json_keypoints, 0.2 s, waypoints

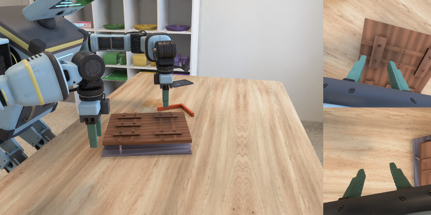R 480 -330 912, 0 0 -100, -29 96 0, 54. L 587 59 886, 0 0 -100, 30 -95 0, 48. Base. Camera 838 -954 1286, -24 90 -38, 97 25 -1
{"right": {"points": [480.5, -330.2, 1032.0, 491.3, -365.7, 912.0, 469.5, -294.6, 912.0]}, "left": {"points": [586.9, 59.0, 1005.8, 597.2, 26.1, 885.9, 576.8, 91.1, 885.7]}, "base": [0.0, 0.0, 0.000]}

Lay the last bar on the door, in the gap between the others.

{"right": {"points": [480.5, -330.1, 1031.9, 491.4, -365.6, 911.8, 469.5, -294.5, 911.9]}, "left": {"points": [587.2, 58.9, 1009.2, 597.4, 26.1, 889.3, 577.0, 91.1, 889.2]}}
